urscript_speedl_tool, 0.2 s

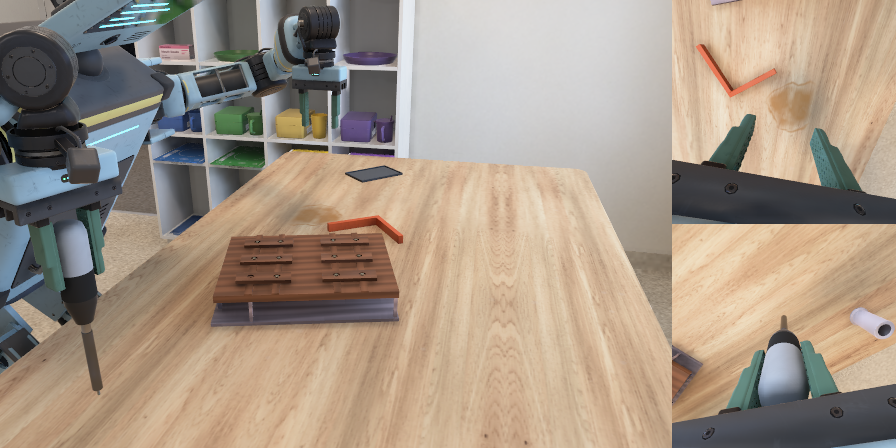R -278 272 544, 0 100 0, -56 0 -83, 36. L -38 274 1278, 0 100 0, -94 -1 33, 60. Base. Camera 1286, 0 38 93, 100 1 0

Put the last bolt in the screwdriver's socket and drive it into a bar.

speedl(in_tool([0.000, 0.000, 0.000, 0.00, 0.00, 0.00]), a=5) # right
rq_move(254) # right
speedl(in_tool([0.000, 0.000, 0.000, 0.00, 0.00, 0.00]), a=5) # left
rq_move(117) # left
set_base([-0.001, -0.015, 0.00])
